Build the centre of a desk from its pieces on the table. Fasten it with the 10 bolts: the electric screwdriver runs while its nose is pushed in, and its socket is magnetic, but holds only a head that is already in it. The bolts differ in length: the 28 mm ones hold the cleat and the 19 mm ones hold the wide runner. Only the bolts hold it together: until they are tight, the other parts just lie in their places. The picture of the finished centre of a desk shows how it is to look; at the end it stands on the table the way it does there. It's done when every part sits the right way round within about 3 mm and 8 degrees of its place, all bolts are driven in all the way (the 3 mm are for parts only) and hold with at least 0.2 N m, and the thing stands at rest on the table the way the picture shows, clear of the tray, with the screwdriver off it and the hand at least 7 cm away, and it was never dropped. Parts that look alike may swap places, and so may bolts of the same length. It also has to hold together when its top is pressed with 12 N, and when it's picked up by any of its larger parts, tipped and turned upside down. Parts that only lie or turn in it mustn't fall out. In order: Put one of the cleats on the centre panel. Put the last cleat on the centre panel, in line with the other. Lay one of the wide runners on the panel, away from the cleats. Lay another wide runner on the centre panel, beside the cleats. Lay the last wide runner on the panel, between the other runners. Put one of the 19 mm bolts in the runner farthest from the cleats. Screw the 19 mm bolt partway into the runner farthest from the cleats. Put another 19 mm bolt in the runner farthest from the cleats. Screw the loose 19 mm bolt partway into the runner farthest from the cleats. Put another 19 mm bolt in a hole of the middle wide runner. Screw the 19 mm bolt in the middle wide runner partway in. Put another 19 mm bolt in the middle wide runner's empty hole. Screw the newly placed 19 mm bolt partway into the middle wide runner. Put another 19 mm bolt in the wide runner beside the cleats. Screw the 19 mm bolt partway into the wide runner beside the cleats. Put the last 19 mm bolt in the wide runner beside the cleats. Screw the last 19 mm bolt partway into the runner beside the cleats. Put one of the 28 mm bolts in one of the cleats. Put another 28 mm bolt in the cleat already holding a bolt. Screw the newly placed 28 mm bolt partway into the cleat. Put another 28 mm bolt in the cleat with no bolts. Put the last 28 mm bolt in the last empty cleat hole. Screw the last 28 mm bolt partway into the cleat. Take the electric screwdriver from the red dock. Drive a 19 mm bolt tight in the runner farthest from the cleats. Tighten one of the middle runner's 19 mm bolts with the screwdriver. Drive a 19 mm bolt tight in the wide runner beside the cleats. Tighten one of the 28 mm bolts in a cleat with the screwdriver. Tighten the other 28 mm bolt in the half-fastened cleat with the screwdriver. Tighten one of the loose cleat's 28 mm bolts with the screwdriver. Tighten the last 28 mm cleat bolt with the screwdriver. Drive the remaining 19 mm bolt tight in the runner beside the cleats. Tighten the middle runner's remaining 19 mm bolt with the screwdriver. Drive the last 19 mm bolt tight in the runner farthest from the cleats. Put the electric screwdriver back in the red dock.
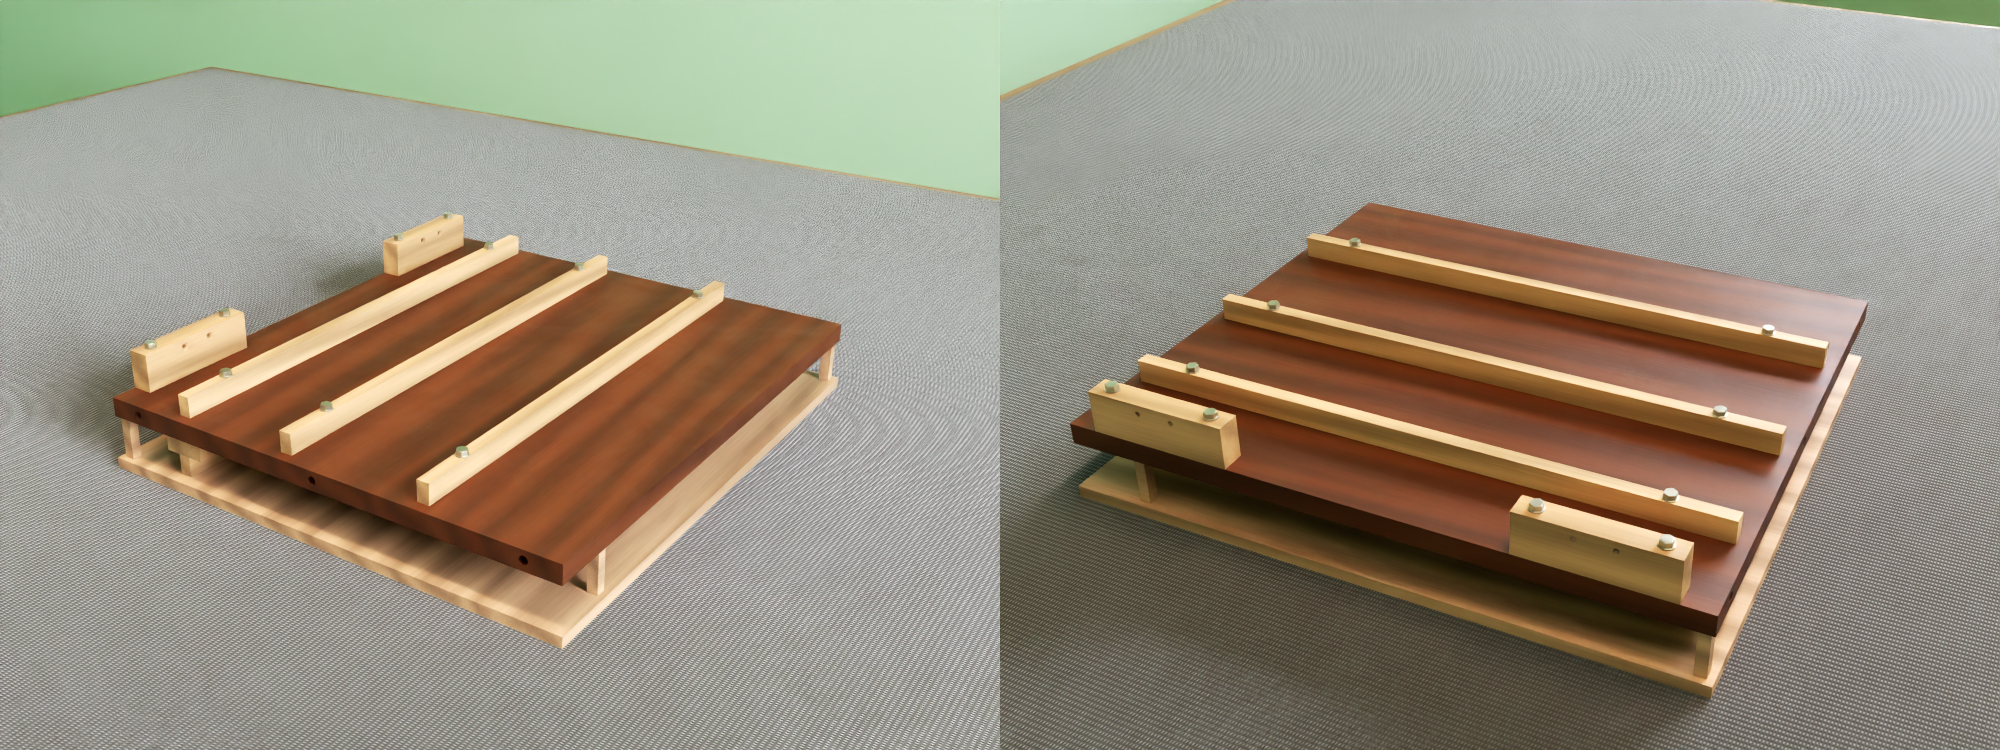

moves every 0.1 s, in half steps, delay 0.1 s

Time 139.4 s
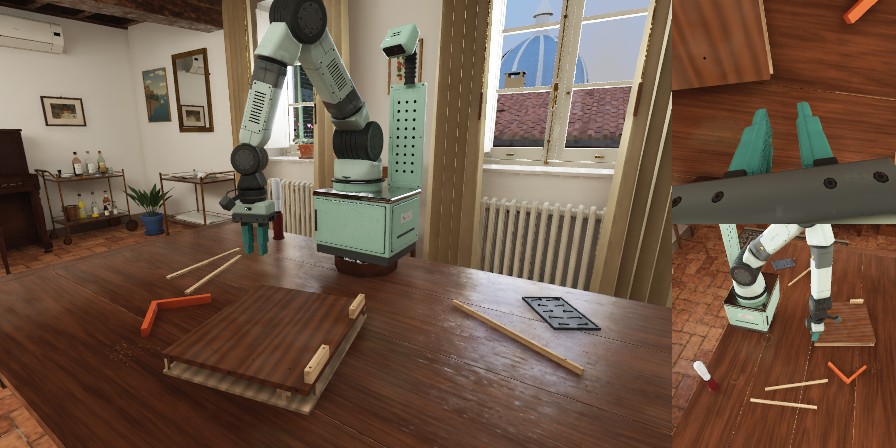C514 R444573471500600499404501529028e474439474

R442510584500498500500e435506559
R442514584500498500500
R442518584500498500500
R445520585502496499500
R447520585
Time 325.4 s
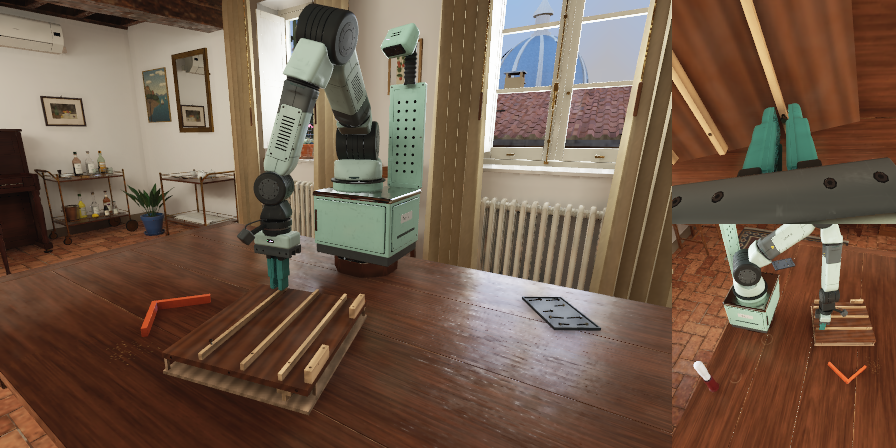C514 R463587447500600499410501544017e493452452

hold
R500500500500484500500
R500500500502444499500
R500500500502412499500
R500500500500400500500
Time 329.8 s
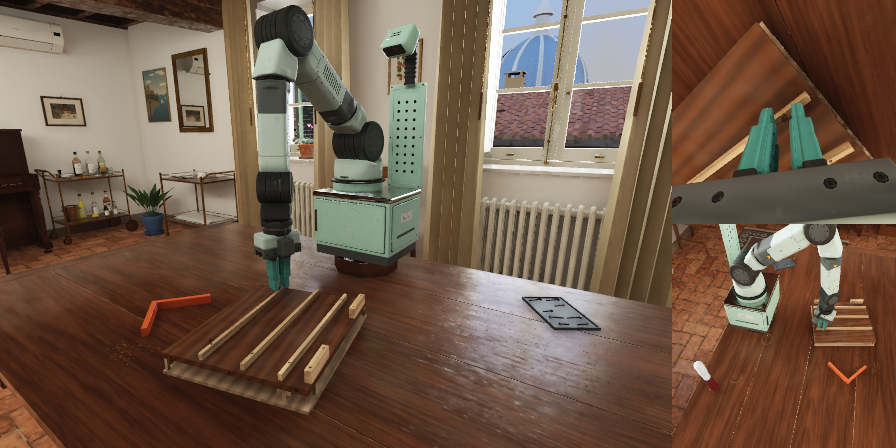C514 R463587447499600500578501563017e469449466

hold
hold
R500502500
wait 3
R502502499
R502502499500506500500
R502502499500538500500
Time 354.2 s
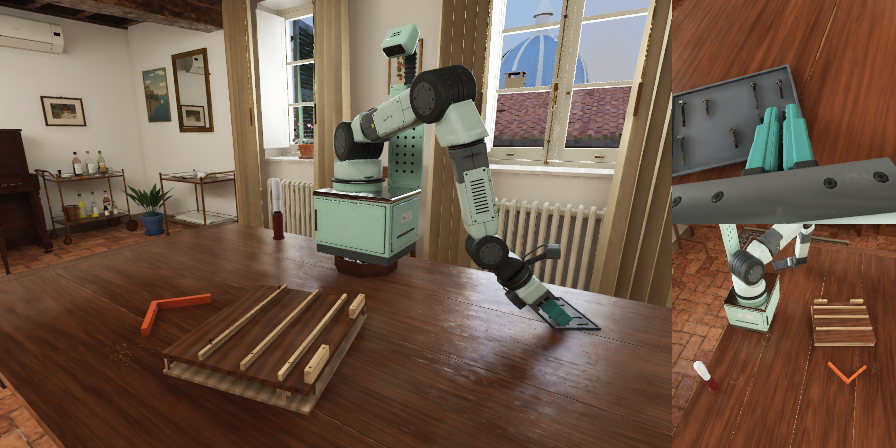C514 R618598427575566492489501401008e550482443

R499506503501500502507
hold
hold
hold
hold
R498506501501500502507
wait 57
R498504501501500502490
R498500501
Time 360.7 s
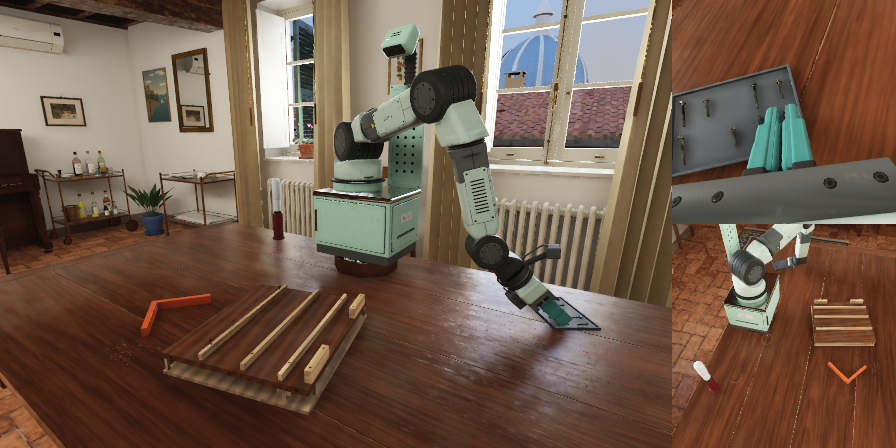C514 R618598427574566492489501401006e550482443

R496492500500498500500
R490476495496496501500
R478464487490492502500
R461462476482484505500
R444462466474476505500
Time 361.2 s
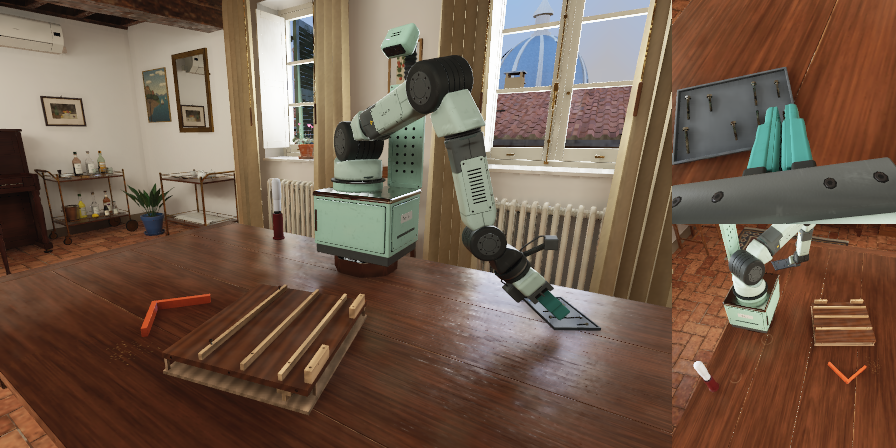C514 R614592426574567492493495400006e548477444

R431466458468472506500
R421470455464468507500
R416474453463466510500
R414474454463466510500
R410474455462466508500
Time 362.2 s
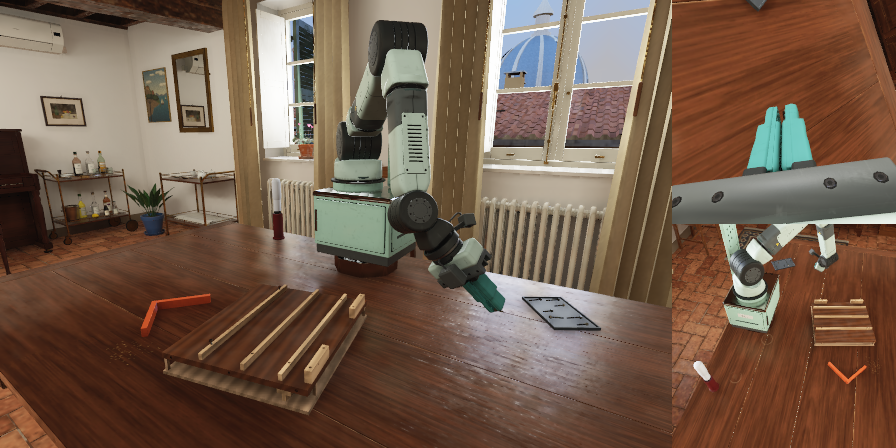C514 R568577403568573488553441440006e527461445

R400484463464464512500
R399486466464464512500e461496498
R401488469466462511500
R397490471464462512500
R398494474466462511500
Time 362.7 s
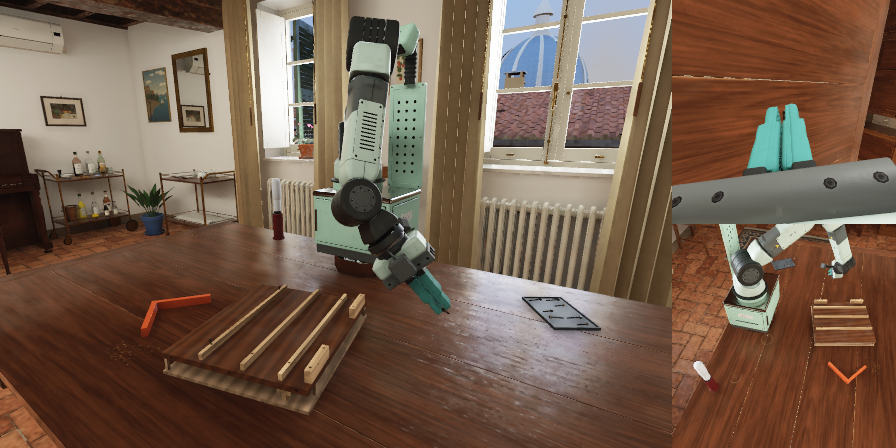C514 R540573394564576487574435486006e514459444

R399496476466462511500
R396496475466462511500e451514495
R398498479466462513500
R394502480466460513500
R395502482466460513500
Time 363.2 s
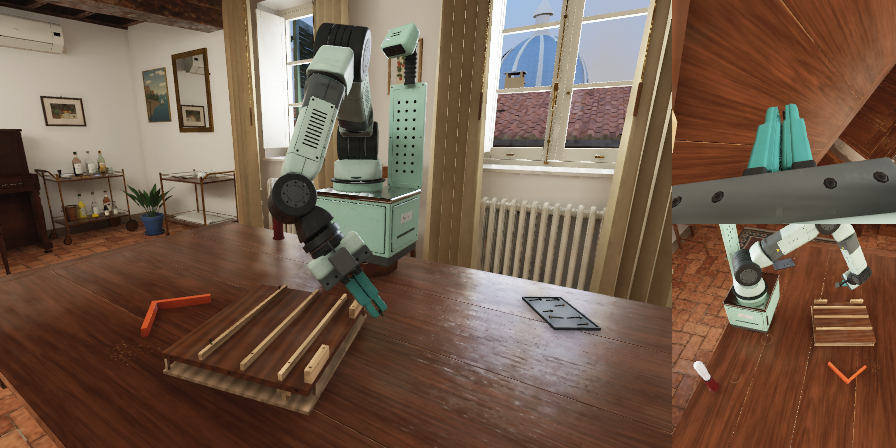C514 R511572388560578484578447534006e500462444

R396504486466460513500
R397506488466462513500
R397508492468462512500e446530504
R399508493468460512500
R398510496469460514500
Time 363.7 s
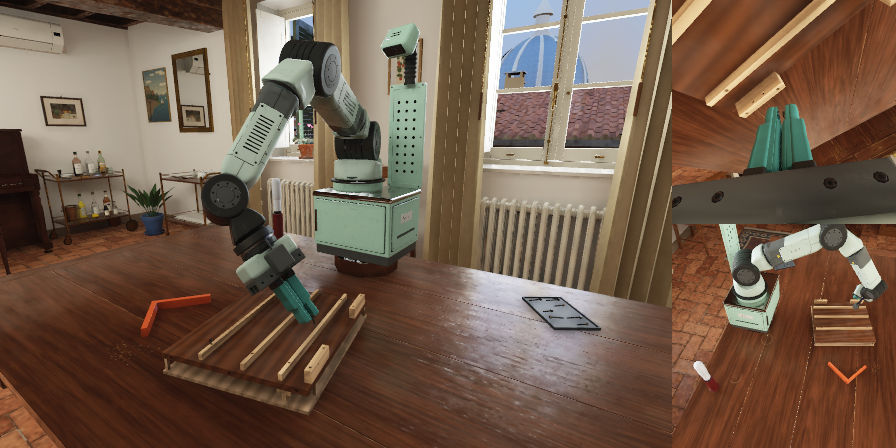C514 R483573385557580482562472574006e484469444

R405512498471464513500
R418518499476468511500
R437526498482476509500
R463530497487484505500
R478532500493492503500
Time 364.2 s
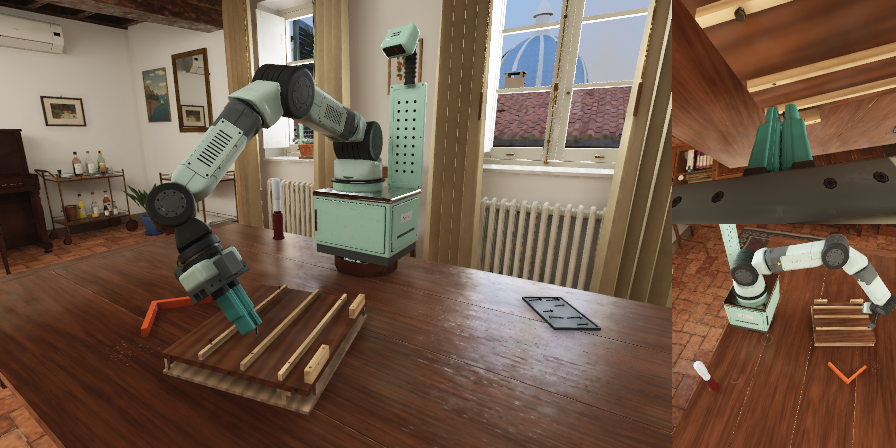C514 R461578385554582481538496592006e470479446

R491528499
R499520498498500501500
R502512499
R500508500e507506495
hold
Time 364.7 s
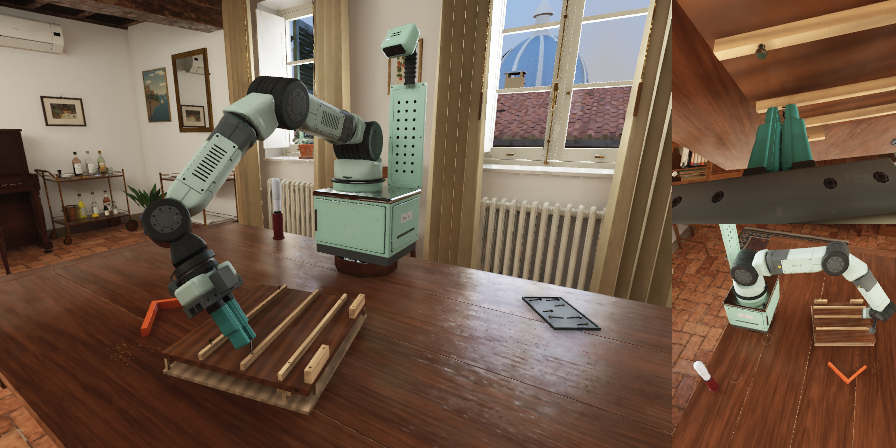C514 R459584385554582480536499593006e467485446

R500502500
R500502500
hold
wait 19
R503500501
hold
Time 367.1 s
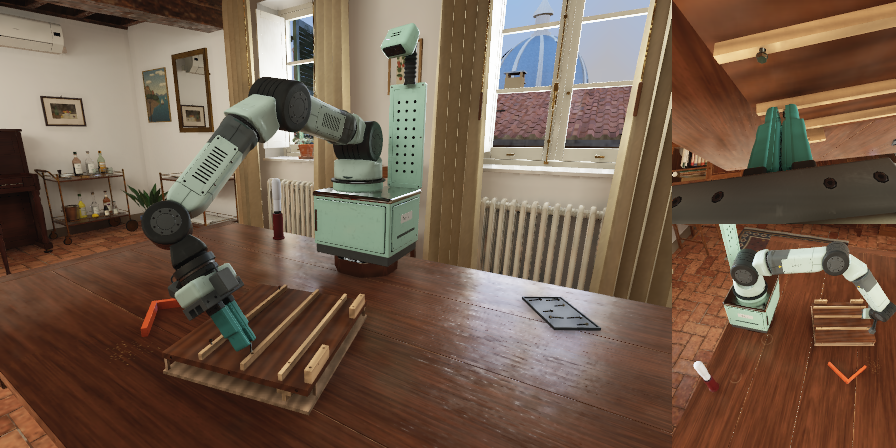C514 R460584385554582480536499593006e468486445

R503500501
hold
hold
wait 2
Re491500505
hold
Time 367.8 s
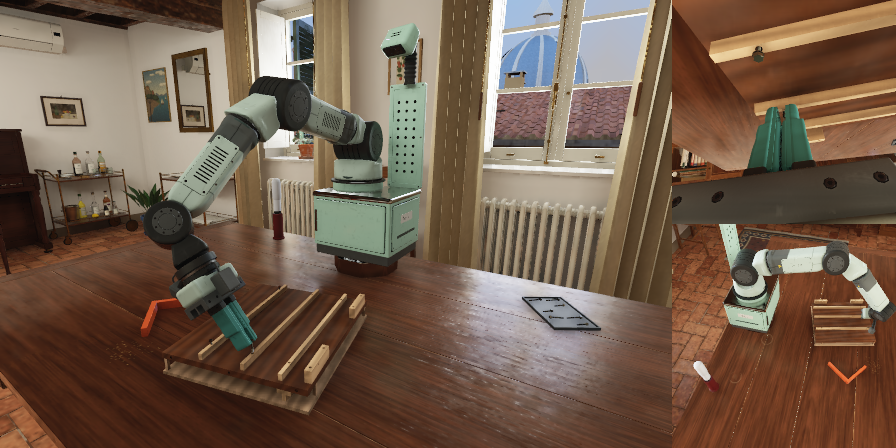C514 R460585385554582480536499593006e468485445

hold
R501500497
hold
hold
hold
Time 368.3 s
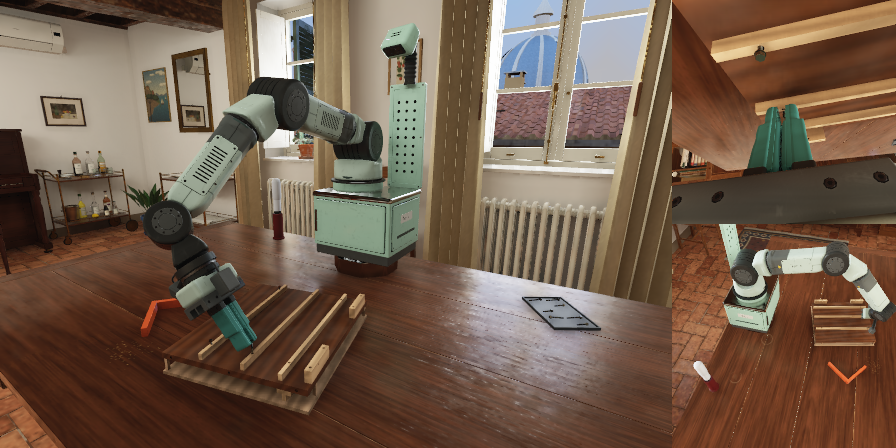C514 R460585385554582480536499593006e467485446

hold
Re491500505
hold
R498500501
R500502500
R500506500
R500506500
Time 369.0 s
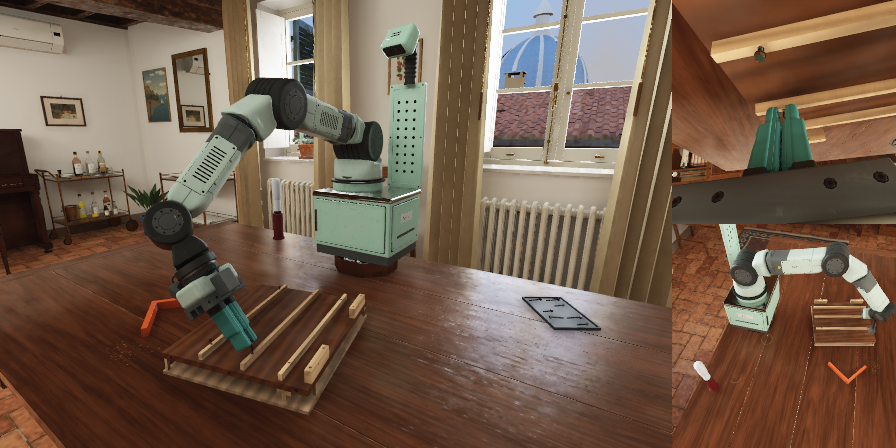C514 R460585385554582480536499593006e466485447

R500506500
R500506500
R500506500
R498506501
R498506501
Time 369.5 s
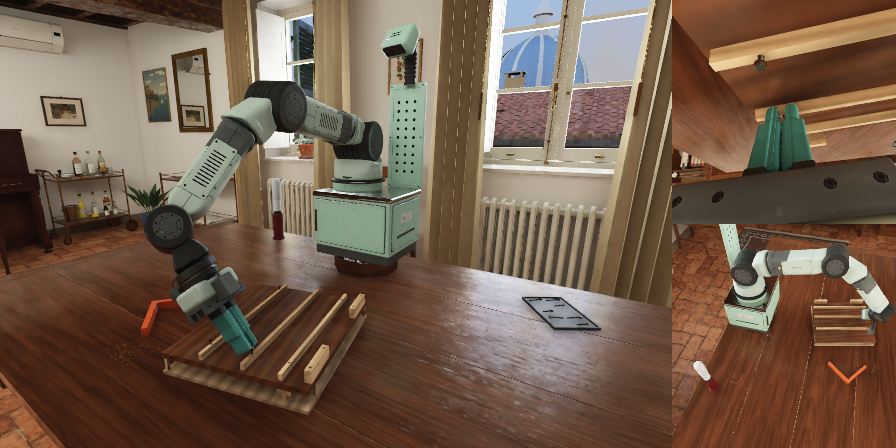C514 R460587385554582480536499593006e466487446

R500506500
hold
R500506500
hold
R500504500
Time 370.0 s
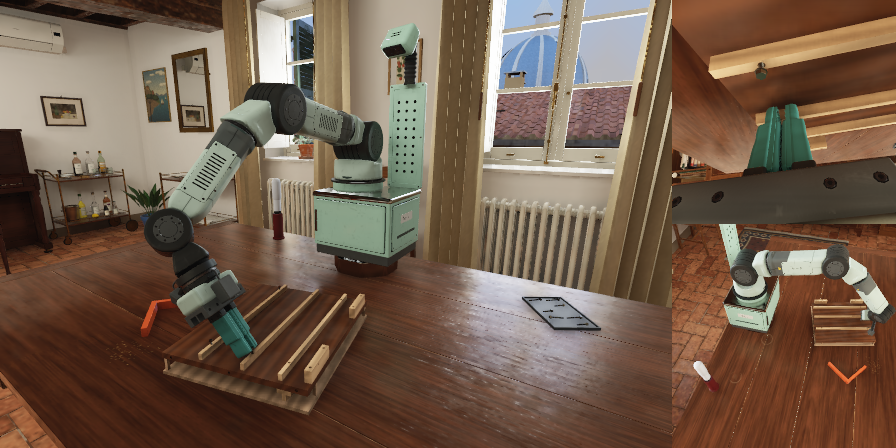C514 R460588385554582480536499593006e466488446

hold
hold
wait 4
R501502504
hold
R503502501
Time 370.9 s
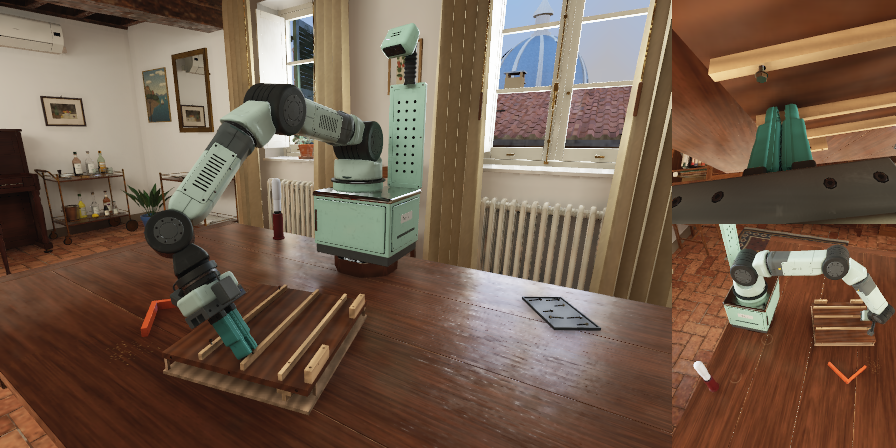C514 R460588385554582479537500593006e466488446

hold
R502502499
R501502497
R499502498
hold
hold
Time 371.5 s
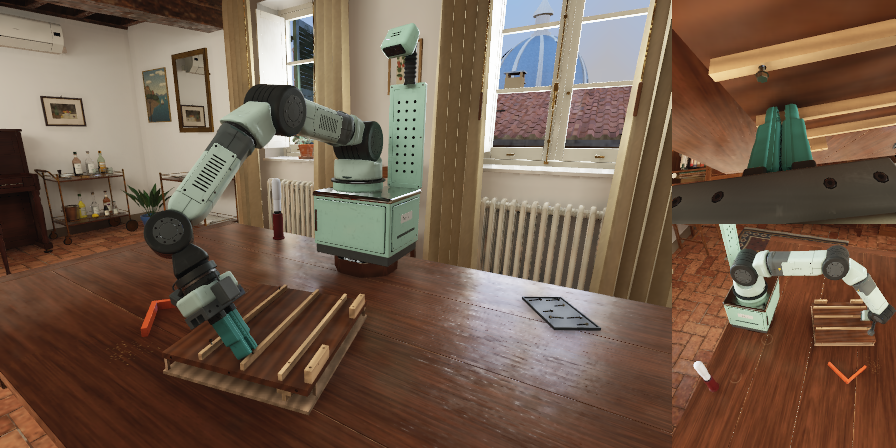C514 R460588385554582480536499593006e466488446

R497502499
hold
R498502501
hold
R499500503
hold
R499502503
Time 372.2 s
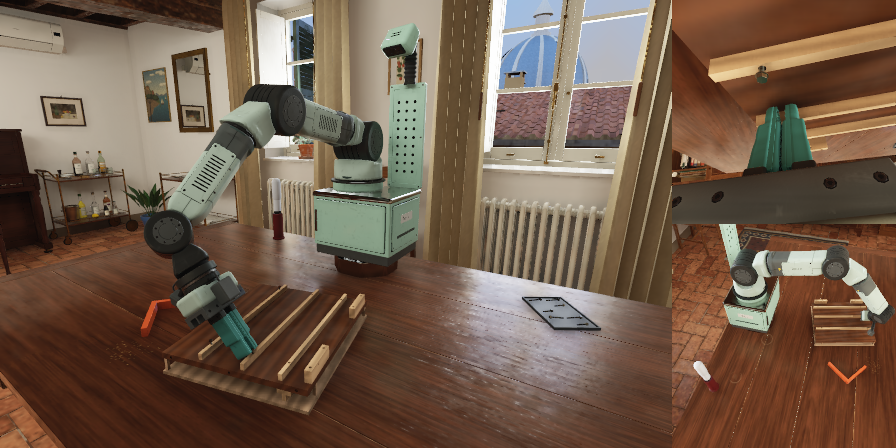C514 R460588385554581479536499593006e465488447

R500502500
R500504500
hold
hold
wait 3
Re435504542
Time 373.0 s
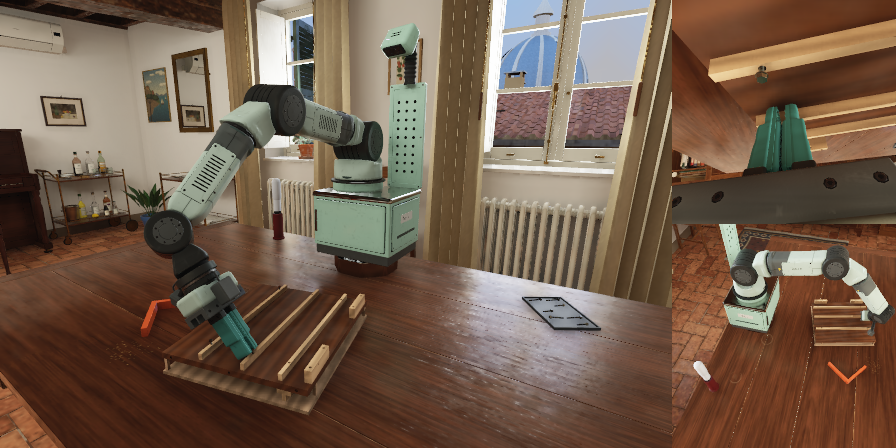C514 R460588385554581480536499593006e465488447

hold
R497504499500500500515
R499504498501500502509
hold
R502500499
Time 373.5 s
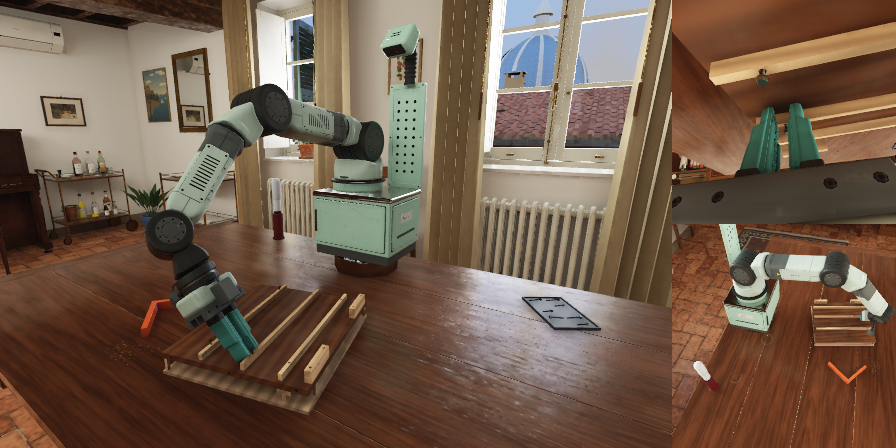C514 R460589385554582480536499593015e457489452

hold
hold
hold
hold
hold
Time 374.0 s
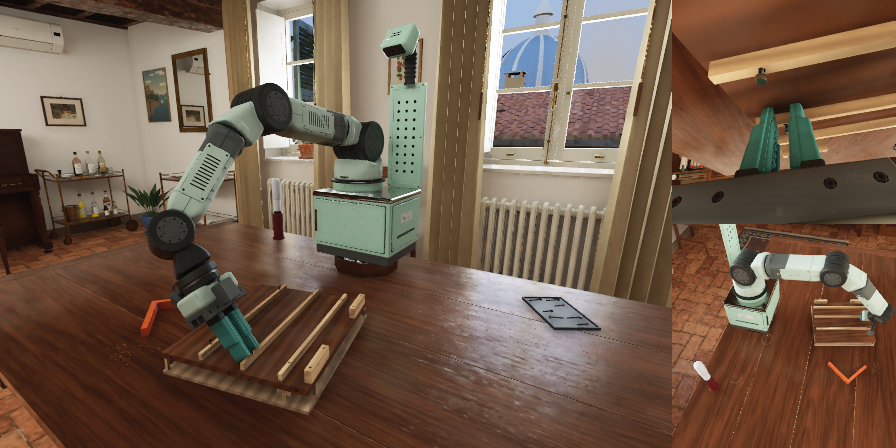C514 R460589385554582480536499593015e458489452

hold
hold
hold
hold
R500500500500500500505
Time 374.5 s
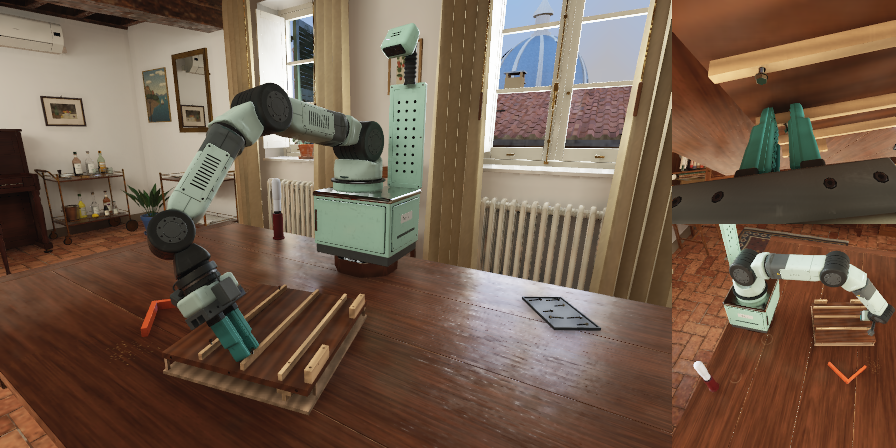C514 R460589385554582480536499593015e458489452

R500498500501500502500
R500494500503500507500
R500494500507500519497
R498494501509500529500
R497492499510500532500
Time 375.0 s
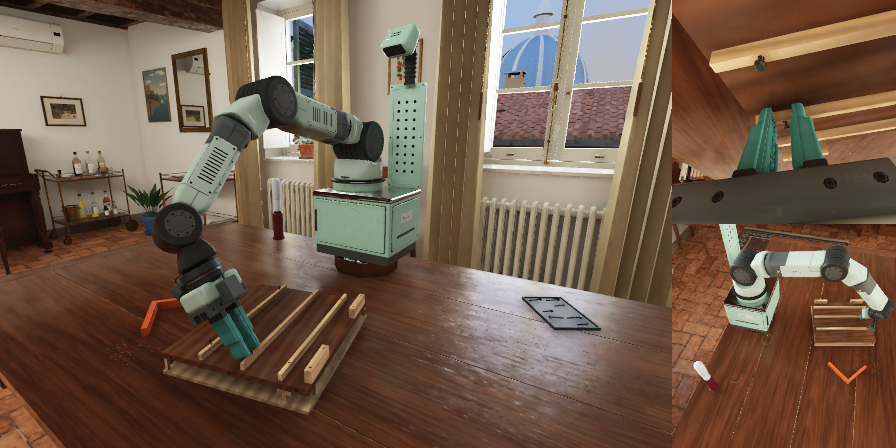C514 R460588385546587483536499593017e461485450

R500492500512500536500
R504494499512500536500
R507496497513500536500
R508500499513500534500
R507498497510498532500
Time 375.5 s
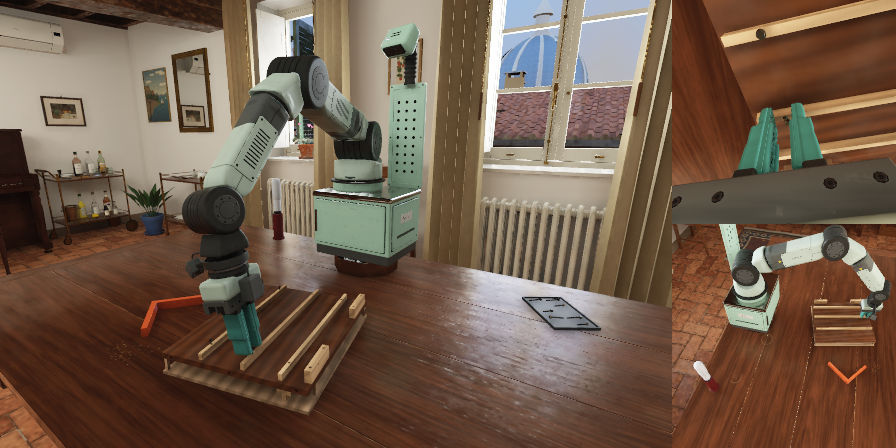C514 R461586384515599494536500593017e478476444

R504498499509498524500
R504502499506500515500
hold
R500502500
R500502500500492500500
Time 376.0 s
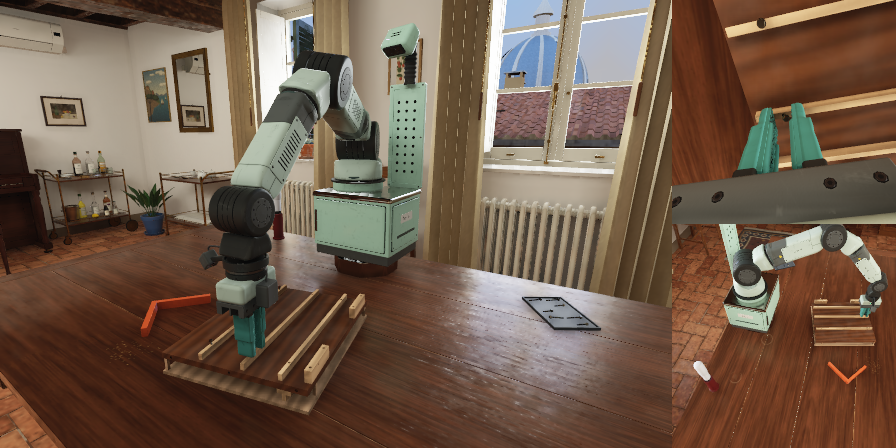C514 R462587384499600500536501593017e490475440

R502502499500482500500
R500500500500486500500
hold
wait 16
R500500500500500500483
hold
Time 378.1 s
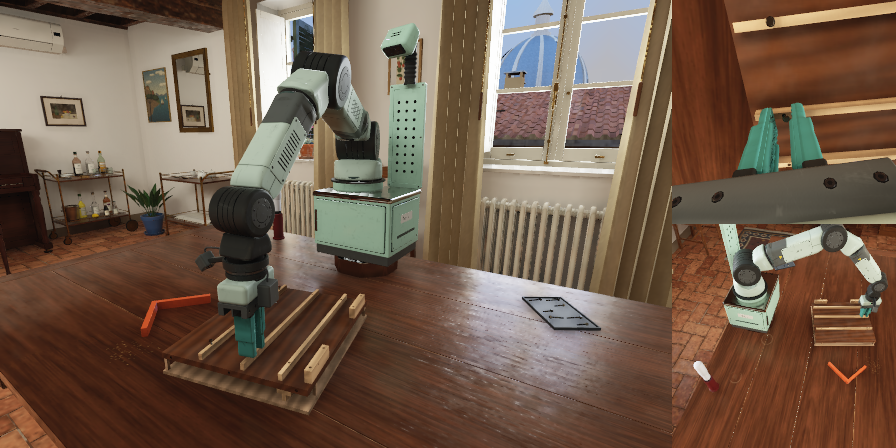C514 R462587384499600499528501596017e490475440

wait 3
R500502500
hold
R500504500
hold
hold
R499502498500508500500
R499502498500540500500
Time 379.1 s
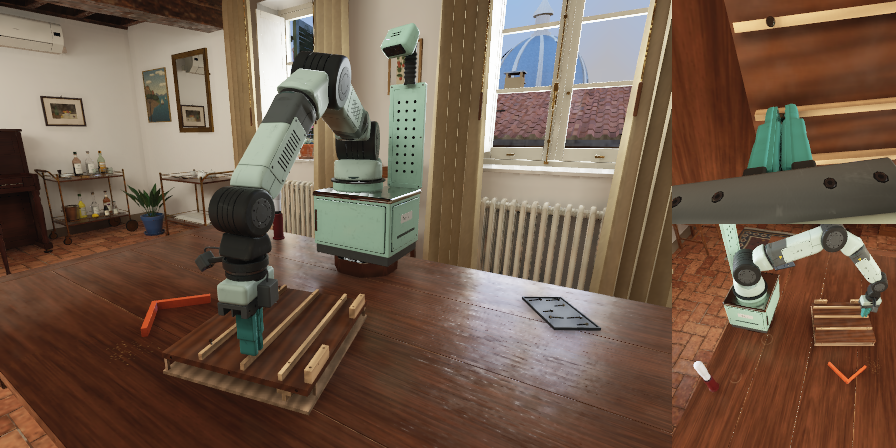C514 R462587384499600500528501596006e490475440

R499502498500574500500
R499502498498590501500
R499502498499592503500
R499502498501594502500
R499502498500594500500
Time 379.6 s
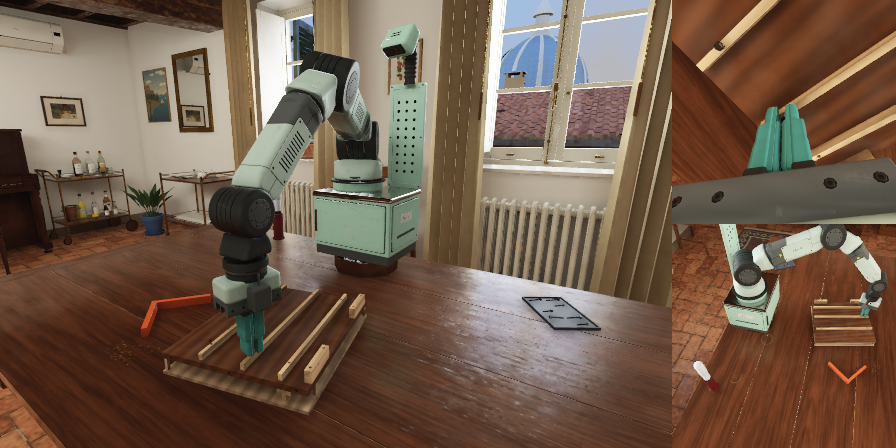C514 R462587384499600500579500561006e494476438

R499502498498592501500
R497502499498594501500
R497502499500592500500
R497502499501590502500
R498504501499592503500
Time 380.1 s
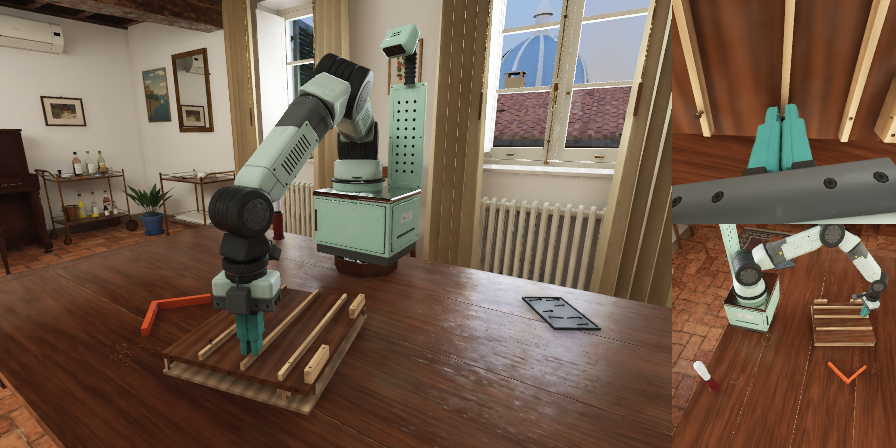C514 R462587384501600501598500479006e500479436

R498502501499592503500
R498502501501592502500
R498502501500592500500
R498504501500592500500
R498502501501592502500
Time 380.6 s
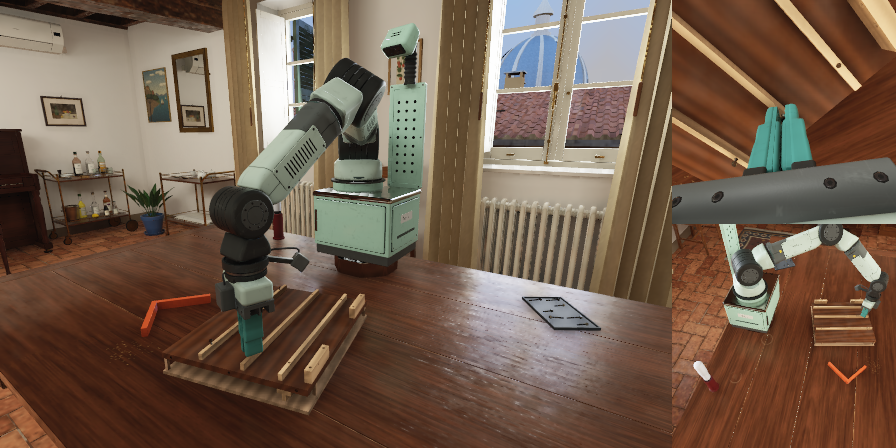C514 R462587384501600500548500412006e505482435

R498502501501590502500
R498502501500590500500
R498504501500590500500
R498502501501592502500
R499502503501590502500
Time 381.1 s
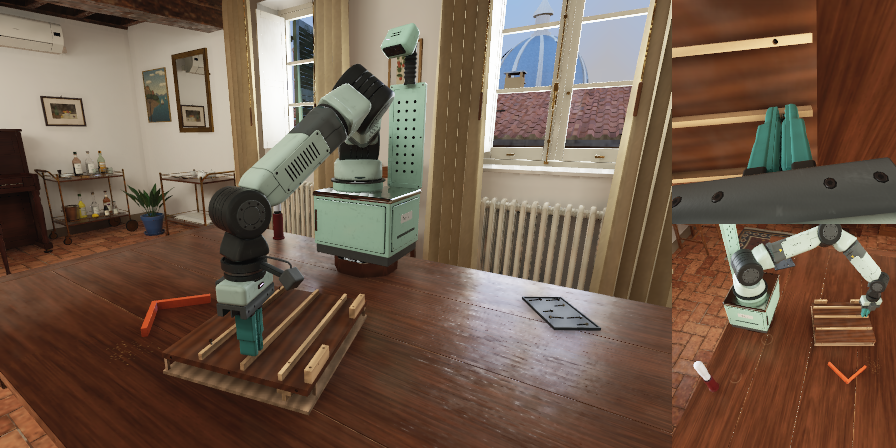C514 R461587384501600500464500407006e509485434

R499502503500592500500
R501504502502592499500
R501504502503592501500
R501502502503592501500
R501502502500588500500
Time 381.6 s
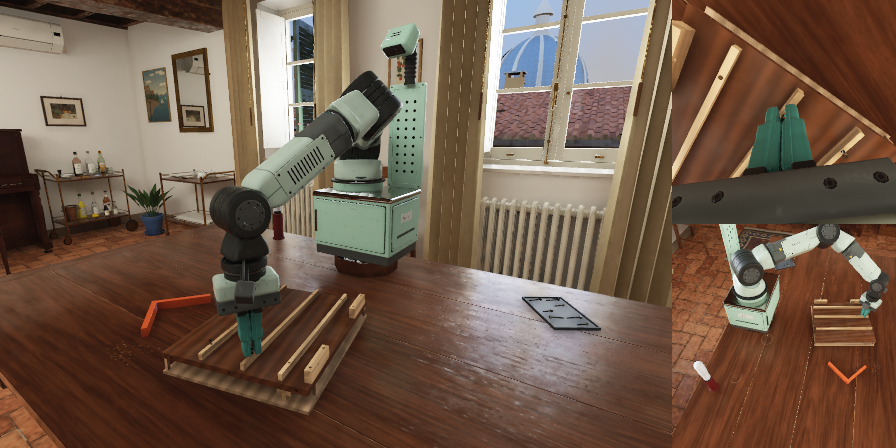C514 R461587384501600500406501467006e513488433

R501502502500592500500
R500502500500592500500
R500502500502590499500
R500502500502582499500
R500502500500546500500
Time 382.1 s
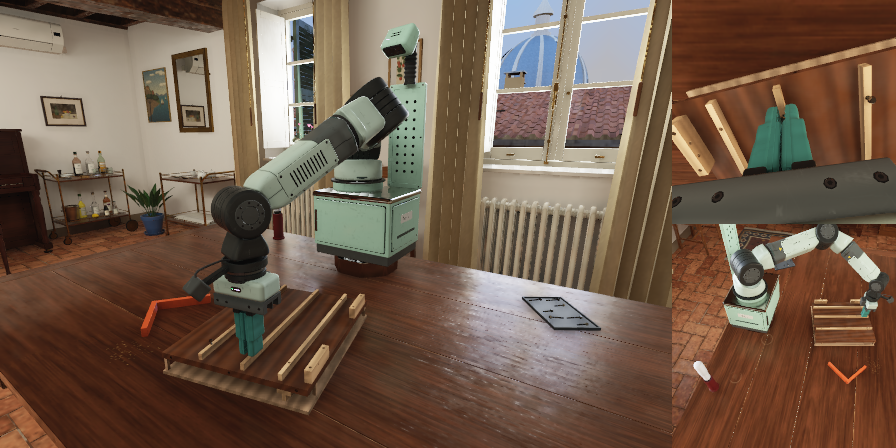C514 R461587384501600499413501549006e515491433

hold
hold
R500502500501500502500
hold
hold
